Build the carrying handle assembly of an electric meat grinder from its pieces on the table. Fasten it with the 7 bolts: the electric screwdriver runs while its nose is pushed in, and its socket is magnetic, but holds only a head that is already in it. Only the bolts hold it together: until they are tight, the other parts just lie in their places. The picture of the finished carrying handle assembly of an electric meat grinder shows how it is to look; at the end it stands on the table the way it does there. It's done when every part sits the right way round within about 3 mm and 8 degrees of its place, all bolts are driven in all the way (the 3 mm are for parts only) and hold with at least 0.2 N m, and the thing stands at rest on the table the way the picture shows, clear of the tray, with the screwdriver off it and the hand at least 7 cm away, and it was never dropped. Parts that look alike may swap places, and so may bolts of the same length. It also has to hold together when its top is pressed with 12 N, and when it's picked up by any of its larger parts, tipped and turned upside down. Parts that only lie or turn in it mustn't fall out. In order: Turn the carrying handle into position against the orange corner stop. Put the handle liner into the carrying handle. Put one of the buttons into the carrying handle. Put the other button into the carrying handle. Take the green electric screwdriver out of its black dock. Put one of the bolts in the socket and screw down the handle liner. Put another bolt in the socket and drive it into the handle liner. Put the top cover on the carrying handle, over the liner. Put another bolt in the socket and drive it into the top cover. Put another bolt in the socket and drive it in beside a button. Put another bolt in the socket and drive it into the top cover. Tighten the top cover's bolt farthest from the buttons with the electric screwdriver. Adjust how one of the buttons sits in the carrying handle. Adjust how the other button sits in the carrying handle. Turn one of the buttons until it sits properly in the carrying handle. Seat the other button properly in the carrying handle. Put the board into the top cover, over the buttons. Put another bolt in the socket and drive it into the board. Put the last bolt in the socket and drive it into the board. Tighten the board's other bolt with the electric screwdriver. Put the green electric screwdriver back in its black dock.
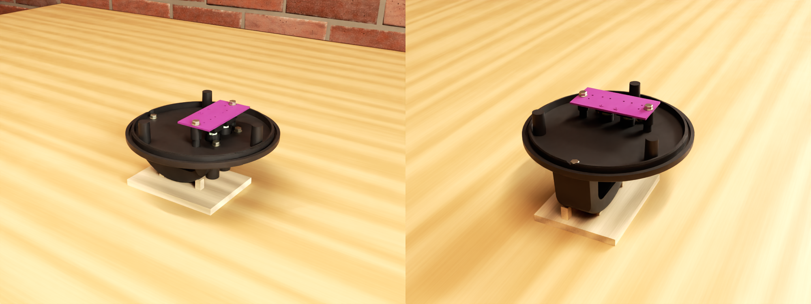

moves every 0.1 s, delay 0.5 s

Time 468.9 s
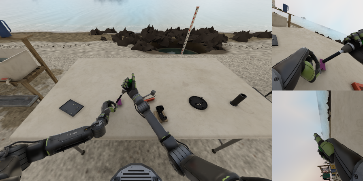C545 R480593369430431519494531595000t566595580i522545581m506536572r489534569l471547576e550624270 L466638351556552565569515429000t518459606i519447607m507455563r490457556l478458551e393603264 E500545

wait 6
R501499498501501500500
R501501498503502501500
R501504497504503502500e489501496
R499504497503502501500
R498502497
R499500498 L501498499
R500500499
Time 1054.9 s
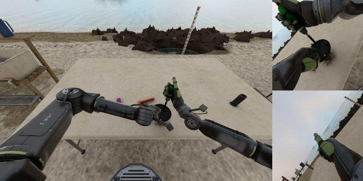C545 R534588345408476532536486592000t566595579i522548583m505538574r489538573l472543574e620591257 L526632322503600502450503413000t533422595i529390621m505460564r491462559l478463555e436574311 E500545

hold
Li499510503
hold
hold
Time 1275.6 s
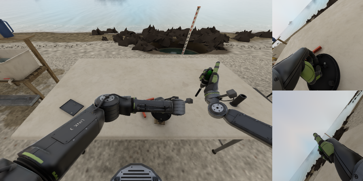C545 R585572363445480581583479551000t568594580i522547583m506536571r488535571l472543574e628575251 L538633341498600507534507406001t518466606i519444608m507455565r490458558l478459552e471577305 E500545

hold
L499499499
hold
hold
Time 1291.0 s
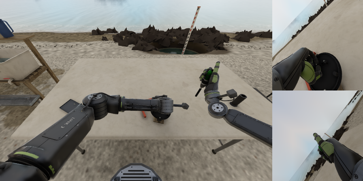C545 R585572363445480581583479551000t568594580i522547583m506536571r488535571l472543574e629575251 L538633343501600507494507400001t518466607i519444608m507455565r490458558l478459552e459579308 E500545

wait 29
L499498499500498500500
L499498499500497500500
L499499499500497500500
L499498499500497500500
L499498499500497500500
L499498499500497500500
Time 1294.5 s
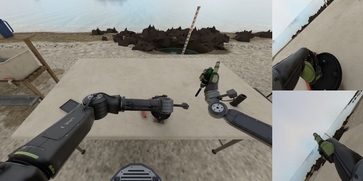C545 R585572363445480581583479551000t568594580i522547583m506536571r488535571l472543574e629575251 L538633343500600507495507400001t518466607i519444608m507455565r490458558l478459552e459579308 E500545

L499498499501497500500
L499497499501497500500
L499497498500496500500
L499498498500496500500
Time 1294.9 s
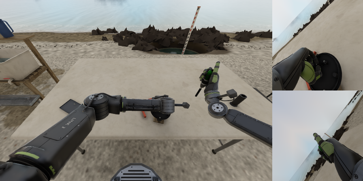C545 R585572363445480581583479551000t568594580i522547583m506536571r488535571l472543574e629575251 L538633343500600507499507400001t518466607i519444608m507455565r490458558l478459552e460579307 E500545

L499499499500497499500
L498499499500497500500
L498499499500497500500
L500498499500497500500
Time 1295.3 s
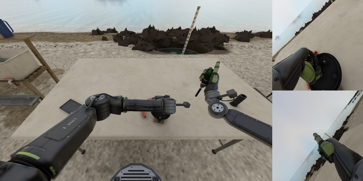C545 R585572363445480581583479551000t568594580i522547583m506536571r488535571l472543574e629575251 L538632343499600507504507400001t518466607i519444608m507455565r490458558l478459552e462580307 E500545

L500498499500497500500
L499499499500497500500
L499499499500497500500
L499498499500497500500
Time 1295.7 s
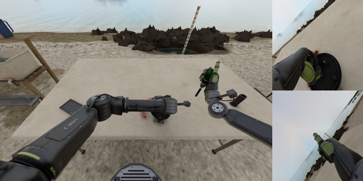C545 R585572363445480581583479551000t568594580i522547583m506536571r488535571l472543574e629575251 L538633343499600507509507401001t518466607i519444608m507455565r490458558l478459552e463580307 E500545

L499498499501497500500
L499498500501497500500
L499498499500497500500
L498498499500497500500
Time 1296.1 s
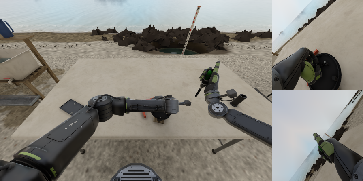C545 R585572363445480581583479551000t568594580i522547583m506536571r488535571l472543574e628575251 L538633343499600507514507401001t518466607i519444608m507455565r490458558l478459552e464580306 E500545

L498499499500497500500
L499499499500497500500
L500499499500497500500
L499498499500497499500
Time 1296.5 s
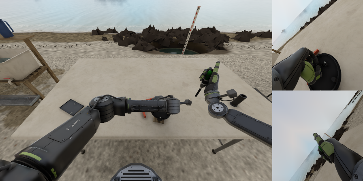C545 R585572363445480581583479551000t568594580i522547583m506536571r488535571l472543574e629575251 L538632343499600507518507402001t518466607i519444608m507455565r490458558l478459552e466580306 E500545

L499498499500497499500
L499498499500497500500
L499499499501497500500
L499499498501497500500
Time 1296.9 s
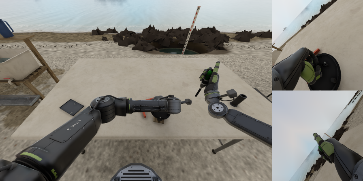C545 R585572363445480581583479551000t568594580i522547583m506536571r488535571l472543574e629575251 L538633343498600507522507403001t518466607i519444608m507455565r490458558l478459552e467581305 E500545

hold
L499498499
hold
hold
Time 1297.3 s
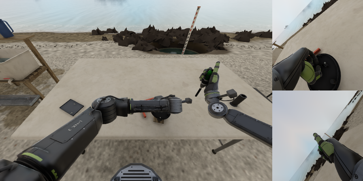C545 R585572363445480581583479551000t568594580i522547583m506536571r488535571l472543574e629575251 L538633343498600507527507404001t518466607i519444608m507455565r490458558l478459552e468581305 E500545

hold
hold
hold
hold
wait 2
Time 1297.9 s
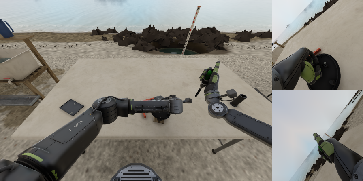C545 R585572363445480581583479551000t568594580i522547583m506536571r488535571l472543574e629575251 L537633343498600507528507404001t518466607i519444608m507455565r490458558l478459552e469581304 E500545

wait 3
L499498499500501500500
L499498499500502500500
L499498499500503500500
L499499500500503500500
L499499500500503500500
L499499500500503500500
hold
L499498499500501500500
hold
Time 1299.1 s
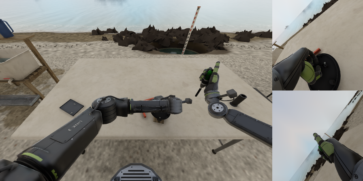C545 R585572363445480581583479551000t568594580i522547583m506536571r488535571l472543574e628575251 L538633343498600507524507403001t518466607i519444608m507455565r490458558l478459552e468581305 E500545

hold
hold
hold
hold
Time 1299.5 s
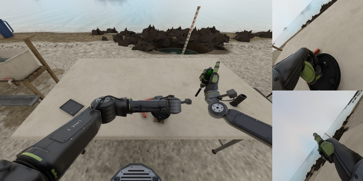C545 R585572363445480581583479551000t568594580i522547583m506536571r488535571l472543574e629575251 L538633343498600507521507403001t518466607i519444608m507455565r490458558l478459552e467581305 E500545

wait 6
L499498500500501499500
L499498500500503499500
L499498500500503500500
L499498500500503500500
L499498500500503500500
L499499500501503500500
hold
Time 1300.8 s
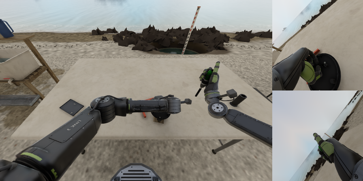C545 R585572363445480581583479551000t568594580i522547583m506536571r488535571l472543574e628575251 L538633344499600507519507402001t518466607i519444608m507455565r490458558l478459552e466581305 E500545

L499498499500501500500
L499498499
hold
hold
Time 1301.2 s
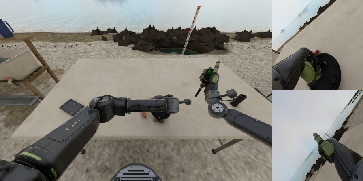C545 R585572363445480581583479551000t568594580i522547583m506536571r488535571l472543574e629575251 L538633344499600507515507401001t518466607i519444608m507455565r490458558l478459552e465581306 E500545

hold
hold
hold
hold
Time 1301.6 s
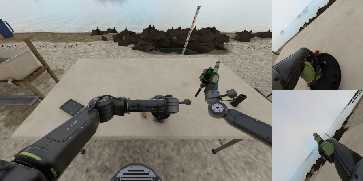C545 R585572363445480581583479551000t568594580i522547583m506536571r488535571l472543574e629575251 L538633344499600507514507401001t518466607i519444608m507455565r490458558l478459552e465581306 E500545

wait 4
L499498499500501500500
L499498500500502500500
L498498500500503500500
L498498500500503499500
L499499500500503499500
L499499499500503500500
hold
L499498499500501500500
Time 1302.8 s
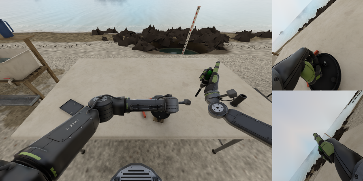C545 R585572363445480581583479551000t568594580i522547583m506536571r488535571l472543574e629575251 L538632344499600507512507401001t518466607i519444608m507455565r490458558l478459552e464581306 E500545

hold
hold
hold
hold
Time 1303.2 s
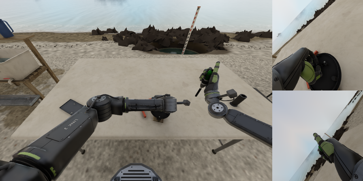C545 R585572363445480581583479551000t568594580i522547583m506536571r488535571l472543574e629575251 L537633345499600507508507401001t518466607i519444608m507455565r490458558l478459552e463581306 E500545

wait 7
L499499499501501500500
L499499500501503500500
L499499500500503500500
L499498500500503500500
L499498500500503499500
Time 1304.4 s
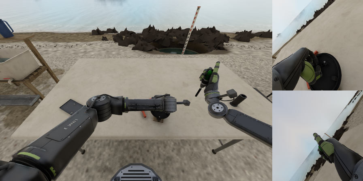C545 R585572363445480581583479551000t568594580i522547583m506536571r488535571l472543574e629575251 L537633345500600507507507400001t518466607i519444608m507455565r490458558l478459552e463581307 E500545

L499498500500503499500
L499499499500502500500
hold
hold
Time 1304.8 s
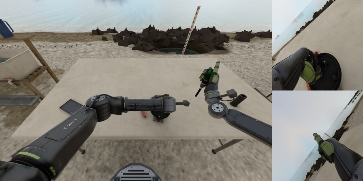C545 R585572363445480581583479551000t568594580i522547583m506536571r488535571l472543574e629575251 L537633345500600507503507400001t518466607i519444608m507455565r490458558l478459552e462580307 E500545

hold
L499498499
hold
hold
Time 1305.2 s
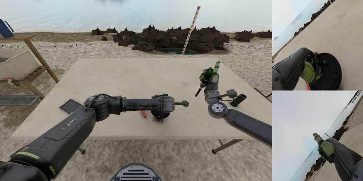C545 R585572363445480581583479551000t568594580i522547583m506536571r488535571l472543574e629575251 L538633345500600507501507400001t518466607i519444608m507455565r490458558l478459552e461580307 E500545

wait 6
L499499499500502500500
L500498500500503500500
L499498500500503500500
L499498500500503500500
L499498500500503500500
L499498500500503499500
hold
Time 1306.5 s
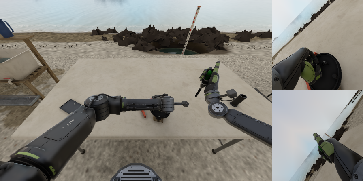C545 R585572363445480581583479551000t568594580i522547583m506536571r488535571l472543574e629575251 L538633345500600507498507400001t518466607i519444608m507455565r490458558l478459552e460580307 E500545

hold
hold
hold
hold
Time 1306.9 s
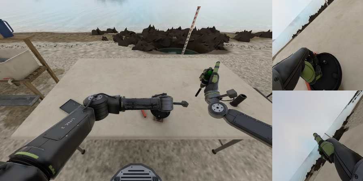C545 R585572363445480581583479551000t568594580i522547583m506536571r488535571l472543574e629575251 L538633346501600507494507400001t518466607i519444608m507455565r490458558l478459552e459580308 E500545

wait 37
L499499499
L499500499
hold
L500500499
L500501498
L499501498
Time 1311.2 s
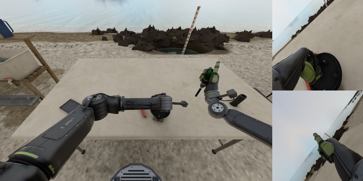C545 R585572363445480581583479551000t568594580i522547583m506536571r488535571l472543574e629575251 L538633346501600507494507400001t518466607i519444608m507455565r490458558l478459552e458580308 E500545

hold
hold
hold
hold
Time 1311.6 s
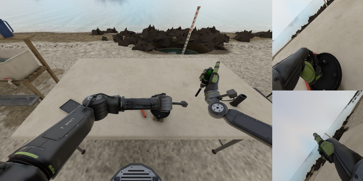C545 R585572363445480581583479551000t568594580i522547583m506536571r488535571l472543574e629575251 L538633346501600507494507400001t518466607i519444608m507455565r490458558l478459552e459580307 E500545

hold
Lt500497499i501503498
Lt500499499i500501499
Lt500501500i500499500
Lt500504501i499497500
Lt500507502i499495500
Lt500503500i499493500m500501504r500502503l500502502
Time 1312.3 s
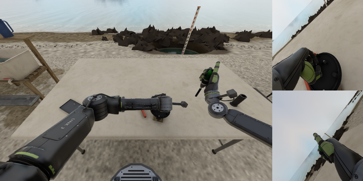C545 R585572363445480581583479551000t568594580i522547583m506536571r488535571l472543574e629575251 L538633346501600507494507400001t518466606i519444608m507455565r490458558l478459552e459581307 E500545

Lt500500499m500501507r500503504l501502503
Li500498500m500501507r500501506l500501506
Lm500500505
Lr500499503
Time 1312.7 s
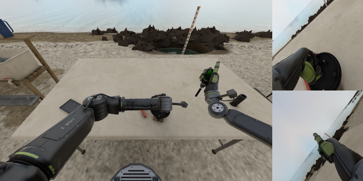C545 R585572363445480581583479551000t568594580i522547583m506536571r488535571l472543574e629575251 L538634346501600506493507400004t518468607i518442608m507455565r490458558l478459552e459581307 E500545

Lm499500502r500500502
Lr500500502l501500501
hold
hold
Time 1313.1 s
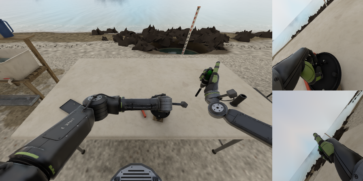C545 R585572363445480581583479551000t568594580i522547583m506536571r488535571l472543574e629575251 L538634346501600507493507400008t518470606i518437608m507457572r490460563l479461557e459581307 E500545

hold
L499498499501499500500
L499497499501498500500
L499497499500493500500
L499498499500486500500
L499499499500482500500e521499495
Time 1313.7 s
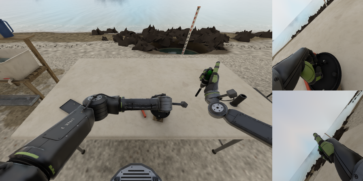C545 R585572363445480581583479551000t568594580i522547583m506536571r488535571l472543574e629575251 L538634346501600507494507400008t518470606i518437608m506457574r490460566l479461560e459581307 E500545

L499498500500481500500
L498498500500485500500
L499500499500491500500
L499501499500496500500
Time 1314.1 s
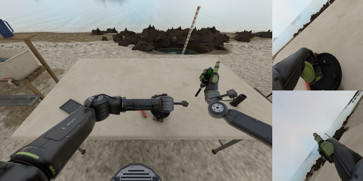C545 R585572363445480581583479551000t568594580i522547583m506536571r488535571l472543574e629575251 L538633346500600507505507400008t518470606i518437608m506457574r490460566l479461560e462581306 E500545

L499501499
hold
hold
hold
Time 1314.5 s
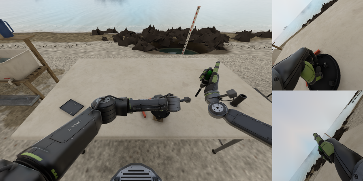C545 R585572363445480581583479551000t568594580i522547583m506536571r488535571l472543574e628575251 L537633346499600507526507404008t518470606i518437608m506457574r490460566l479461560e468581305 E500545

hold
hold
hold
hold
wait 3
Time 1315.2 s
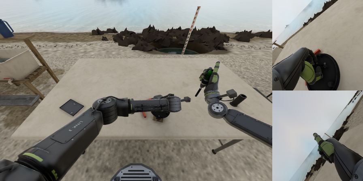C545 R585572363445480581583479551000t568594580i522547583m506536571r488535571l472543574e628575251 L537634346499600507527507404008t518470606i518437608m506457574r490460566l479461560e469581304 E500545

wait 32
L499499498
L500499498
hold
L500499498
hold
L500498498
hold
hold
L498499499
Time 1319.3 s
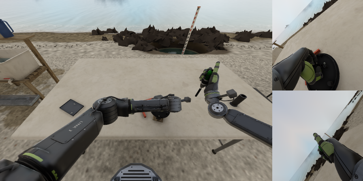C545 R585572363445480581583479551000t568594580i522547583m506536571r488535571l472543574e628575251 L538634346499600507527507404008t518470606i518437608m506457574r490460566l479461560e469582304 E500545

hold
hold
Lt500495500i501505500
hold
Li500506500
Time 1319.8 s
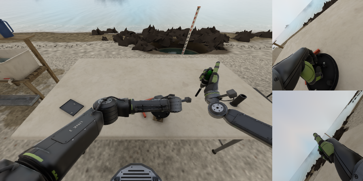C545 R585572363445480581583479551000t568594580i522547583m506536571r488535571l472543574e628575251 L538634345499600507527507404008t518470606i518437608m506457574r490460566l479461560e469582304 E500545

Li500506500
Li500505500
Lt500502499i500502498
Lt500499498i501503497m500500498r500500498l500500498
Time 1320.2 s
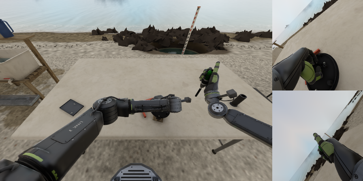C545 R585572363445480581583479551000t568594580i522547583m506536571r488535571l472543574e628575251 L538634345499600507527507404003t518466606i519440608m506457574r490460566l479461560e469582304 E500545

Lt500498498m501500497r500500497
Lt500497499i501504498l500500497
Lm500500497r500500497
Lm500500497r500500497l500500498
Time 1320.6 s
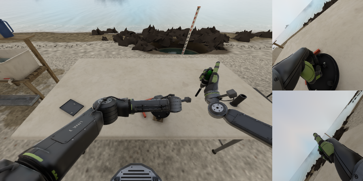C545 R585572363445480581583479551000t568594580i522547583m506536571r488535571l472543574e628575251 L538634346499600507527507404001t518466606i518444609m506457574r490460566l479461560e469581304 E500545

Lm500500497l500500498
Lm500500497r500500497l500499498
Lm500500497l500499498
Lr500499498l500499498
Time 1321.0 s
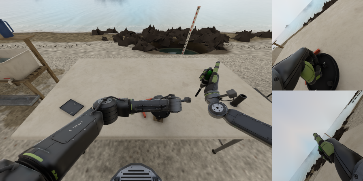C545 R585572363445480581583479551000t568594580i522547583m506536571r488535571l472543574e628575251 L538634345499600507527507404000t518466606i519444608m507457571r490460563l479460557e469582304 E500545

Lm500499498l500499498
Lr500499499
Lr500499499
hold
L500498499
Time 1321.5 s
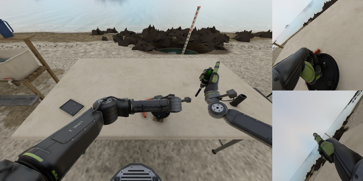C545 R585572363445480581583479551000t568594580i522547583m506536571r488535571l472543574e629575251 L538634345499600507527507404001t518466606i519444608m507457566r490459559l478459553e469582304 E500545

hold
L499497499
L499496499
L499496499
L499497499
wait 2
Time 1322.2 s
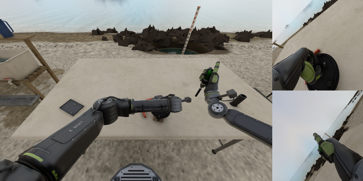C545 R585572363445480581583479551000t568594580i522547583m506536571r488535571l472543574e629575251 L538634345499600507527507404001t518466606i519444608m506456565r490458558l478459552e469581304 E500545

hold
hold
hold
hold
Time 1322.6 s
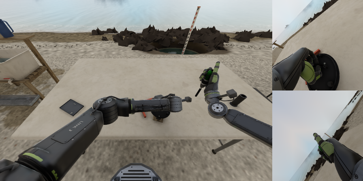C545 R585572363445480581583479551000t568594580i522547583m506536571r488535571l472543574e628575251 L538633345499600507527507404001t518466606i519444608m506456565r490458558l478459552e469581304 E500545

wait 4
Lt501497498
L499498499500502500500
L499498500500503500500
L499498500500503500500
L499498499500503500500
L499498499501504500500
L499498500501504500500
